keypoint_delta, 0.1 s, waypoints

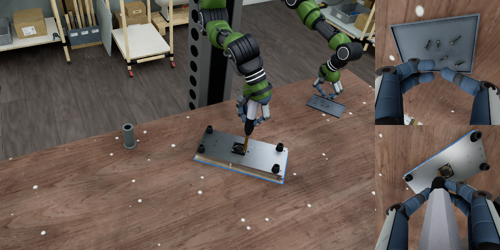R 221 715 804, 0 100 -2, -71 1 70, 19, tips 0 -17 145, 12 20 146, -12 18 146. L 628 895 1163, 15 98 -15, -67 21 71, 9, tips 0 14 129, 12 -13 131, -12 -12 131. Base. Camera 1683, 1 68 73, 100 -2 0

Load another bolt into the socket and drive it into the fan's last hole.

R500503500490500509510499489t500528486i500475489m500478491 L501499501494502502500500496t500500500i500500500m500500500 B500499500
